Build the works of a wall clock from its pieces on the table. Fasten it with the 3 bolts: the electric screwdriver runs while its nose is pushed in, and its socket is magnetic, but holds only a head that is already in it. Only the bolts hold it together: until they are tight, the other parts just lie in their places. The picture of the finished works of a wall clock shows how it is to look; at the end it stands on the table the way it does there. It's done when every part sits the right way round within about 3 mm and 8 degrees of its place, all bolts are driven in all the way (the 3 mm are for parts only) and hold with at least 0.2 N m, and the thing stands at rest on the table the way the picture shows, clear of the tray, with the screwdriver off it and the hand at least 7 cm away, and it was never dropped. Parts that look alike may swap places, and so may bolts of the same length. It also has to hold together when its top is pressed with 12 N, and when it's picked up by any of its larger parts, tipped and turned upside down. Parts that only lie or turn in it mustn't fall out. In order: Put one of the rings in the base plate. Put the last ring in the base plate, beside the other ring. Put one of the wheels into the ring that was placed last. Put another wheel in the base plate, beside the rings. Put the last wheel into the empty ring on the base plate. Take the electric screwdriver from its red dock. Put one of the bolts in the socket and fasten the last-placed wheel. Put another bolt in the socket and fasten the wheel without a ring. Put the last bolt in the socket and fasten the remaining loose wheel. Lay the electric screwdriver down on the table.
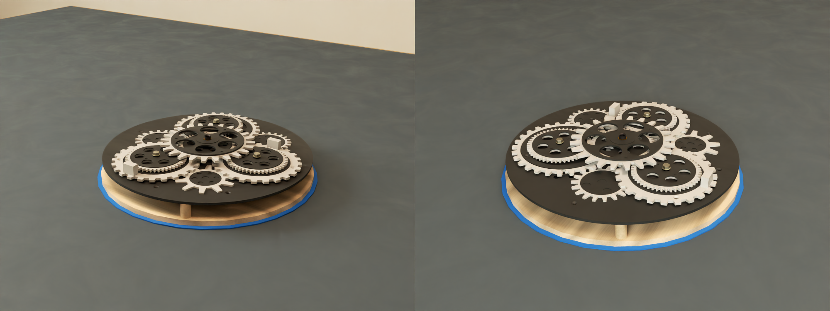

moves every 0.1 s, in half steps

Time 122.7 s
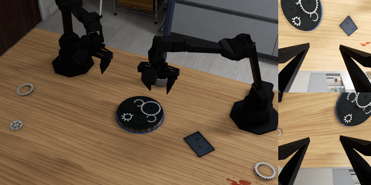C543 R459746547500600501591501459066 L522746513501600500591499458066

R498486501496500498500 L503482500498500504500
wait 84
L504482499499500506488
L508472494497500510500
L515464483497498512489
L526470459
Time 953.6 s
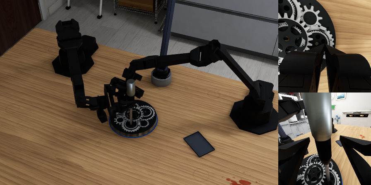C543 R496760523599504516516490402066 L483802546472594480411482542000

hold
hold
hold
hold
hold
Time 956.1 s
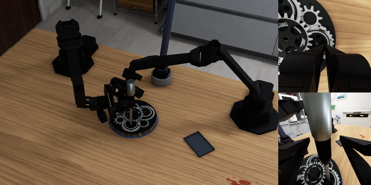C543 R496760523599504516516490402066 L483802546472594480411482542000

hold
hold
hold
hold
hold
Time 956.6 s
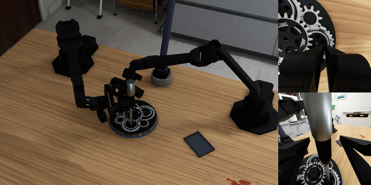C543 R496760523599504516516490402066 L483802546472594480411482542000

hold
hold
hold
hold
hold
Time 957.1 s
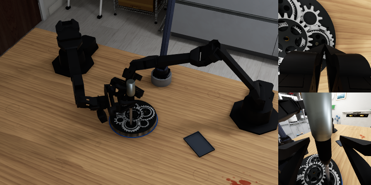C543 R496760523599504516516490402066 L483802546472594480411482542000

hold
hold
hold
hold
hold
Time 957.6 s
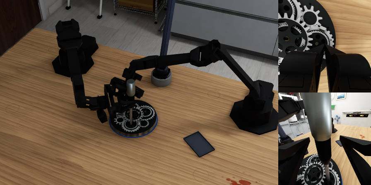C543 R496760523599504516516490402066 L483802546472594480411482542000

hold
hold
hold
hold
hold
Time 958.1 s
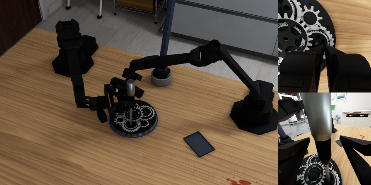C543 R497760523599504516516490402066 L483802546472594480411482542000

hold
hold
hold
hold
hold
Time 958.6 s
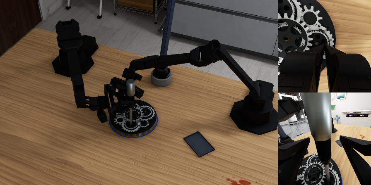C543 R497760523599504516516490402066 L483802546472594480411482542000

hold
hold
hold
hold
hold
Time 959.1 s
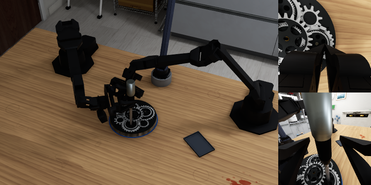C543 R497760523599504516516490402066 L483802546472594480411482542000

hold
hold
hold
hold
hold
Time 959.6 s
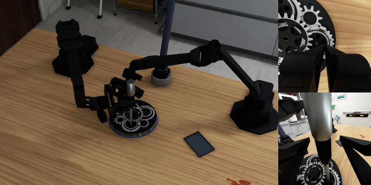C543 R497760523599504516516490402066 L483802546472594480411482542000

hold
hold
hold
hold
hold
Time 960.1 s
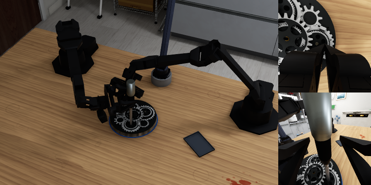C543 R497760523599504516516490402066 L483802546472594480411482542000

hold
hold
hold
hold
hold
